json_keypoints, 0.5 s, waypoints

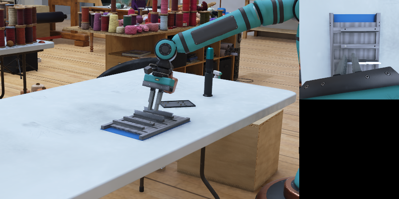R 590 443 74, 2 31 -95, 98 16 7, 15. Base. Camera -409 1958 572, 54 -80 -25, -83 -56 2
{"arm": {"points": [587.6, 406.1, 188.3, 573.0, 439.9, 72.8, 607.5, 445.5, 75.4]}, "base": [0.0, 0.0, 0.000]}

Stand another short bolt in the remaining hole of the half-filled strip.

{"arm": {"points": [631.9, 332.6, 181.1, 635.4, 307.5, 62.3, 669.5, 323.9, 65.9]}, "base": [0.1, -0.1, 0.000]}
